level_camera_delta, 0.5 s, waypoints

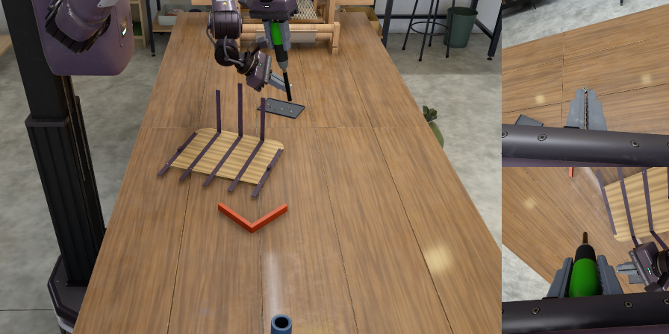R 72 487 1240, 20 98 1, -81 16 57, 30. L 105 685 1409, 83 56 7, -12 30 -95, 3. Base. Camera 1655, 0 57 82, 100 0 0

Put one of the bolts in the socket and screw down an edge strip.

R487525578495480510470 L463539456480492480503 B500500500
